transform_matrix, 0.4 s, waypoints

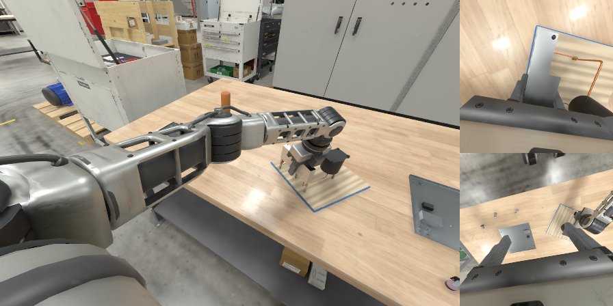R 478 -155 431, 0 0 -100, 0 100 0, 110. L 603 99 57, 12 17 -98, 83 -55 0, 34. Base. Head 33 40. Camera 111 46 500, 64 42 -64, 54 -84 0
right matrix: -1.000 -0.003 -0.001 0.478 -0.003 1.000 0.000 -0.155 0.001 0.000 -1.000 0.431; gripper: 0.110
left matrix: 0.541 0.833 0.117 0.603 0.814 -0.554 0.174 0.099 0.210 0.001 -0.978 0.057; gripper: 0.034
base: 0.000 0.000 0.000
head: 0.576 0.699

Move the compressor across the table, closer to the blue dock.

left matrix: 0.541 0.833 0.116 0.603 0.815 -0.553 0.174 0.099 0.209 0.000 -0.978 0.070; gripper: 0.000
head: 0.575 0.699
